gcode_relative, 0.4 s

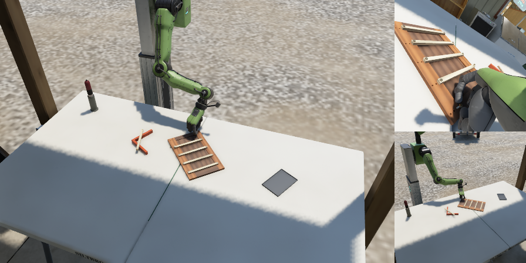R 357 -529 15, 0 -1 -100, -37 -93 1, 0, tips 10 37 105, 26 54 108, 7 44 76, -10 41 67. Base. Camera 821 -1827 1197, -25 72 -65, 95 33 -1

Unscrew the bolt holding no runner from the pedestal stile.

G91 G1 X0.0 Y0.0 Z0.0 A0.0 B0.0 C0.0 S3.4
M100 (thumb) 10.8 -2.3 -0.8
M100 (index) -8.1 4.7 0.4
